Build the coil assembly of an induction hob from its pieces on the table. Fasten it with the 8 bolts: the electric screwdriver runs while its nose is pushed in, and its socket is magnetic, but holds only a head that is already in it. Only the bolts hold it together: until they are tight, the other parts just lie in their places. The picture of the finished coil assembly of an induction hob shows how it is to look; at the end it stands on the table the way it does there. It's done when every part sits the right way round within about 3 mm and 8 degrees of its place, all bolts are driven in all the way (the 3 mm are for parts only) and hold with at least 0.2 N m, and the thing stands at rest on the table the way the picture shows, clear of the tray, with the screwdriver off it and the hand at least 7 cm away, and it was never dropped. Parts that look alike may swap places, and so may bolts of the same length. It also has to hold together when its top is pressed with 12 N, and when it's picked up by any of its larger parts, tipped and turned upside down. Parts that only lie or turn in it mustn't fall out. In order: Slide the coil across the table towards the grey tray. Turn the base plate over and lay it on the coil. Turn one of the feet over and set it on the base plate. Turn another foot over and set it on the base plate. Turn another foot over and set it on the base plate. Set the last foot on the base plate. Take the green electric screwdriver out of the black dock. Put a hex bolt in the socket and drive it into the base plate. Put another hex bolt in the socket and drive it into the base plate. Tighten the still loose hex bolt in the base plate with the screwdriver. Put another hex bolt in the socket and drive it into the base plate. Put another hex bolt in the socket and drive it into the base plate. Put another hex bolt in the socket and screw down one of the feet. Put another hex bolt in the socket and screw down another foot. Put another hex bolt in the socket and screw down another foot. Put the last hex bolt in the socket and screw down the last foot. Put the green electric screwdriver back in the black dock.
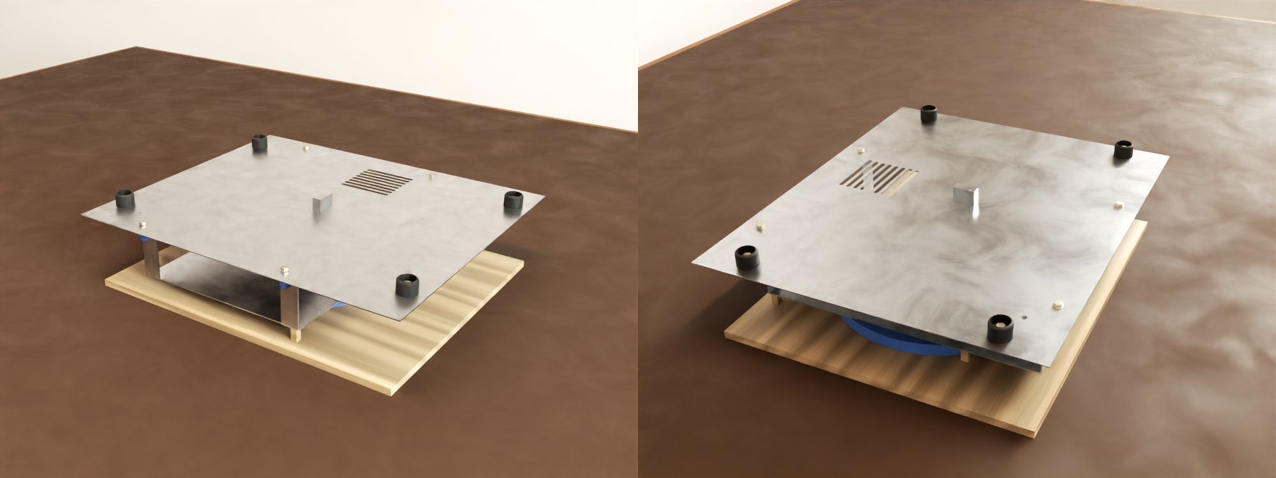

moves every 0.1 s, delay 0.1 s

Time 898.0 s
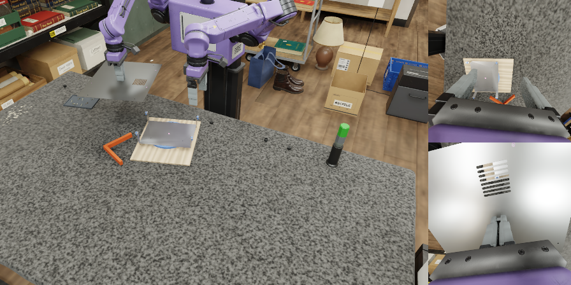C541 R410677547500600501489501401008e434583618 L491663497500600501471501404094e563598539

R549523466e496522475
R549523466e496526473
R549524466e496530472
R548524466e496534472
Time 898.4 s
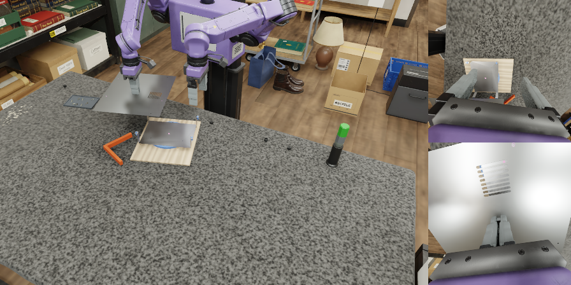C541 R427686535499600501489501401008e433591608 L491663496500600501471501404094e563598539

R548523466e497538471
R547523466e500543471
R546522467e503547472
R538525472e504547476
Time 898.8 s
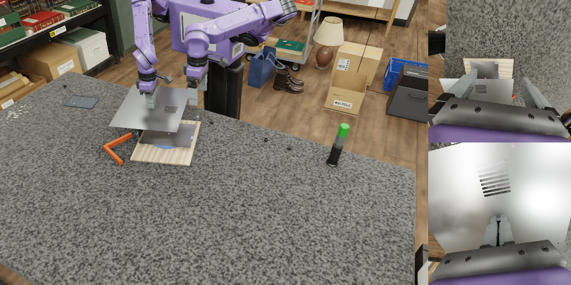C541 R444695523499600501489501401008e432604598 L491663496500600501471501404094e563598539

R529527479e503543482
R516526489e498534488
R507521495e494524493
R501515500
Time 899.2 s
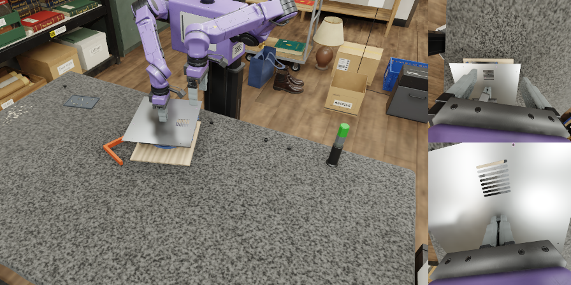C541 R455705514500600500488500401008e433620590 L491663496500600501471501404094e563597539

R500509501499500500500
R500506502
R500505501
R500504501
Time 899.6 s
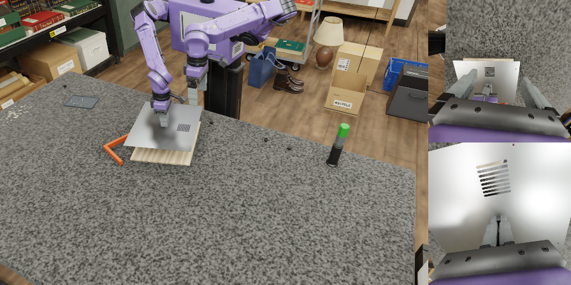C541 R455710514500600500489499401008e432623589 L491663496500600501471501404094e563597539

R499504501
R500503501
R500503502
hold
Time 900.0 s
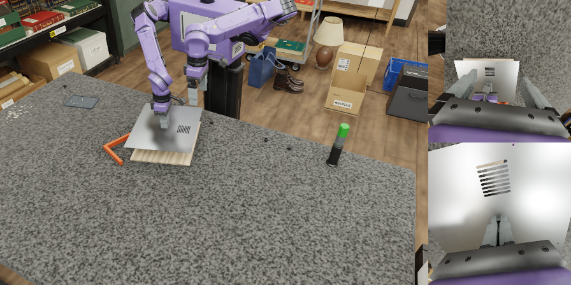C541 R455712515500600500489500401008e432624589 L491663496500600501471501404094e563597539

hold
R500498500
hold
hold
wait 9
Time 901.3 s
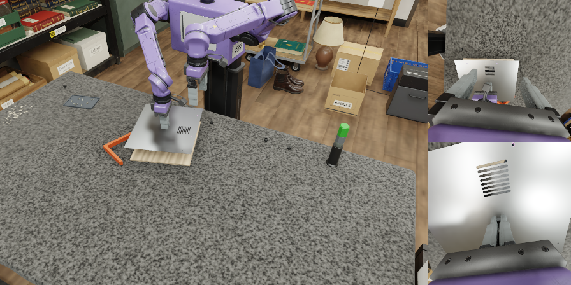C541 R455713515500600500489500401008e432625589 L491663496500600501471501404094e563597539

R500499501
R500500502
R500501503
hold
R500500502
R500500501
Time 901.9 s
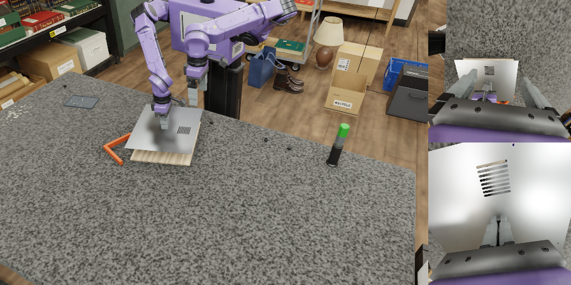C541 R455713515500600500489499401008e432624589 L491663496500600501471501404094e563597539

hold
R500500500
R500500500
R501500501
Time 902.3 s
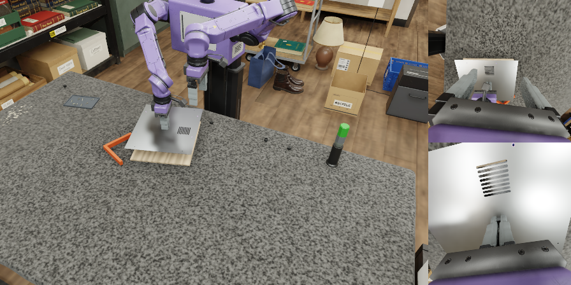C541 R455714515500600500489500401008e432625589 L491663496500600501471501404094e563597539

hold
hold
R500499500
R500499500
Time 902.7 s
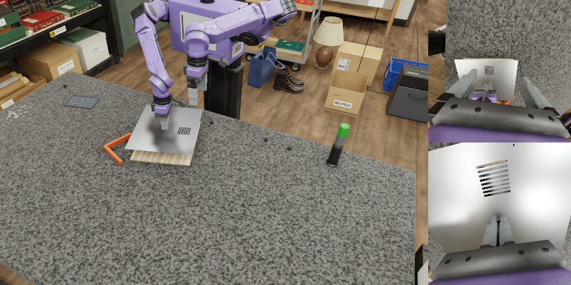C541 R455714515500600500489500401008e432625589 L491663497500600501471501404094e563597539

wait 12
R500498500
R500497500
hold
R500497499
hold
R500498500
R500499501
hold
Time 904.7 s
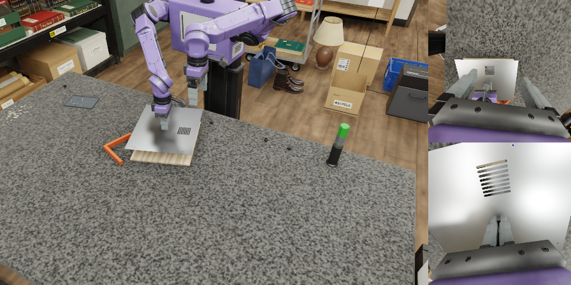C541 R455714515500600500489500401008e432625589 L491663496500600501471501404094e563597539

R500499501
hold
R500500501
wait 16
R500500500500500500516
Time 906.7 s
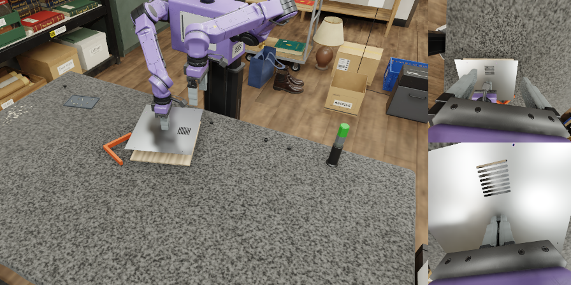C541 R455714515500600500489500401008e432625589 L491663497500600501471501404094e563597539

hold
hold
R499499500
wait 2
R500499500
R500495500
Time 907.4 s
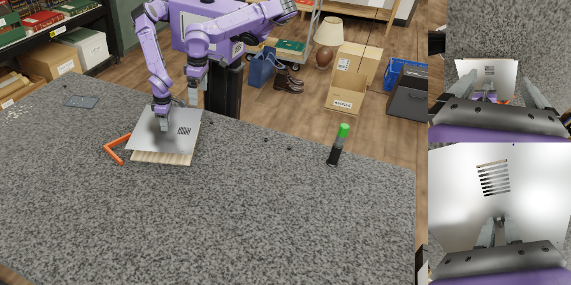C541 R455714515500600500489500401024e432625589 L491663497500600501471501404094e563597539

R501490500
R500483501e497492503
R500477501
R499475501
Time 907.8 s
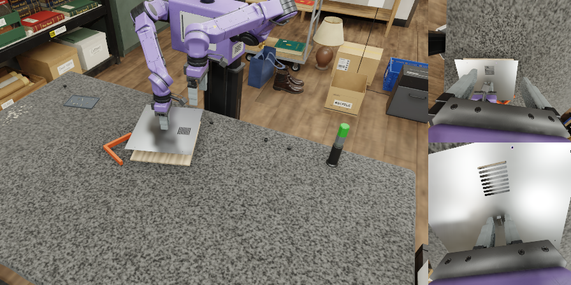C541 R455712515500600500489499401024e432623589 L491663497500600501471501404094e563597539

R499475499
R500484500
R500492500
hold
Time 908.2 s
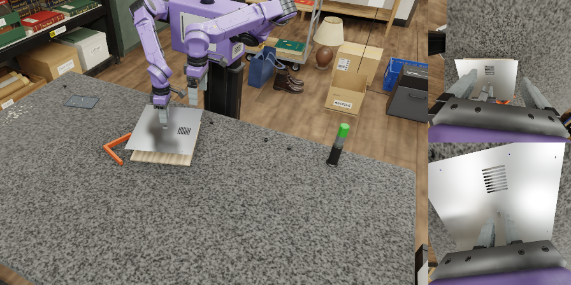C541 R455703515500600499489499401024e431619591 L491663497500600501471501404094e563598539

hold
hold
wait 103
R500500500500499500520
R503499502500495500500 L503501502500496500500
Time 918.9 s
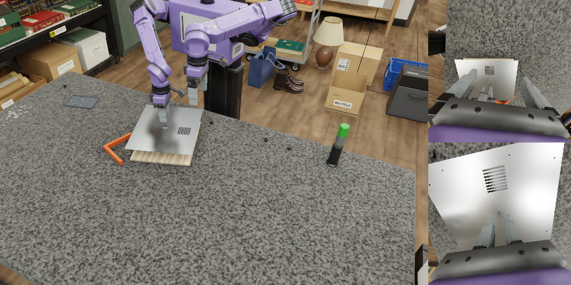C541 R455703515500600500489500401024e431619591 L491663497500600501471501404094e563598539

R506498504500490500500 L508503504500490500500
R512497507500482500500 L514505507500482500500
R516497509500475500500 L519507510500476500500
R521496512500468500500e497497502 L524510513500469500500
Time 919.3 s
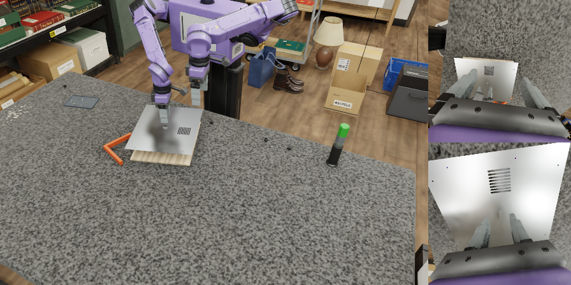C541 R457703516500600500499500400044e431618591 L493664498500600501481501402094e565597540

R523496514500464500500 L527513515500465500500
R525495515500461500500 L529514515500462500500e523495516
R525495515500460500500 L529515516500462500500
R526495515500460500500e498499500 L530515516501461500500
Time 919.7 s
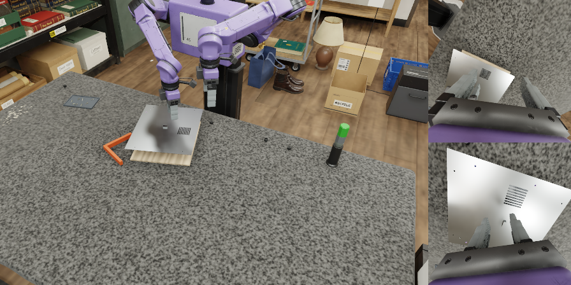C541 R464701521500600499540500408044e430617592 L502668502500600500521500402094e572595545

R526496515500461500500 L530514515501461500500
R525496515501461500500 L528513514501463499500e519498517
R525497515501461500500 L525512513500466499500e530518505
R525499515500460500500 L521511511500471499500e539539494
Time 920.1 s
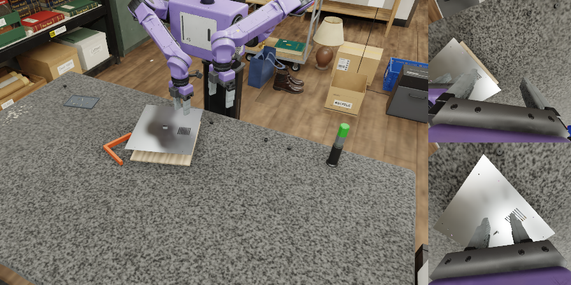C541 R474700526499600499578500437044e430616592 L513673507499600500564501423094e580593552

R526502514500460500500 L517508509500477500500e539550489
R525505514500460500500 L512505505500485500500e526539492
R525507515501461500500
R525509516500461500500e503514495 L501501501
